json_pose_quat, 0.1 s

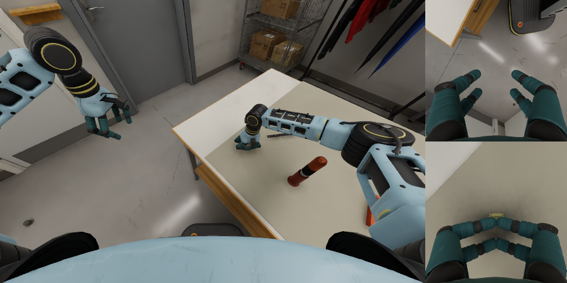R 505 -166 -2, 0 -1 -100, 9 -100 1, 0, tips 19 -7 109, 19 8 110, -19 5 108, -19 -6 108. L 422 304 251, 0 1 -100, -98 18 0, 50, tips 19 33 131, 19 -33 131, -19 -33 131, -19 33 131. Base. Head 0 55. Camera 126 1 595, 57 0 -82, 0 -100 0
{"right": {"position": [0.505, -0.166, -0.002], "rotation": [0.003, 0.999, 0.047, 0.001], "gripper": 0.000, "thumb": [0.019, -0.007, 0.109], "index": [0.019, 0.008, 0.110], "middle": [-0.019, 0.005, 0.108], "ring": [-0.019, -0.006, 0.108]}, "left": {"position": [0.422, 0.304, 0.251], "rotation": [0.002, -0.642, 0.767, 0.002], "gripper": 0.050, "thumb": [0.019, 0.033, 0.131], "index": [0.019, -0.033, 0.131], "middle": [-0.019, -0.033, 0.131], "ring": [-0.019, 0.033, 0.131]}, "base": [0.000, 0.000, 0.000], "head": [-0.001, 0.961]}

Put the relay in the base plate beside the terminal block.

{"right": {"position": [0.506, -0.166, -0.001], "thumb": [0.019, 0.000, 0.104], "index": [0.019, -0.002, 0.103], "middle": [-0.019, -0.003, 0.102], "ring": [-0.019, 0.002, 0.102]}, "left": {"position": [0.422, 0.303, 0.251], "thumb": [0.018, 0.033, 0.131], "middle": [-0.019, -0.034, 0.131]}}
